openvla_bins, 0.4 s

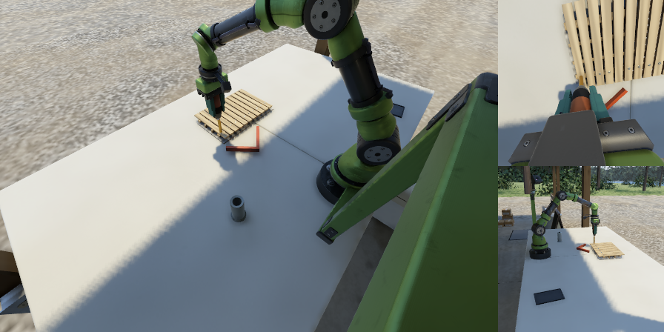R -117 -206 649, -2 57 82, 69 -59 42, 33. Camera 1297, 0 -59 -80

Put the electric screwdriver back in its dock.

125 126 121 135 132 125 63
